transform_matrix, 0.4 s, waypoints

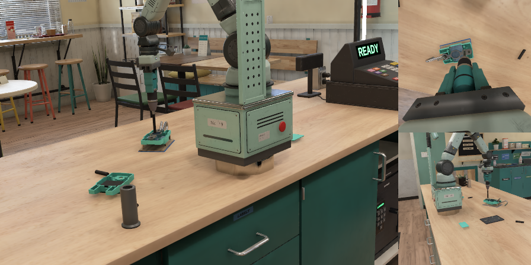R 395 36 232, 0 0 -100, -50 86 1, 37. Camera -1038 1251 552, 68 -69 -26, -72 -69 -5
matrix: -0.864 -0.503 -0.005 0.395 -0.503 0.864 0.004 0.036 0.002 0.005 -1.000 0.232; gripper: 0.037

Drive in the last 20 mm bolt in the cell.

matrix: -0.856 -0.517 -0.003 0.409 -0.517 0.856 0.002 0.045 0.001 0.003 -1.000 0.236; gripper: 0.000
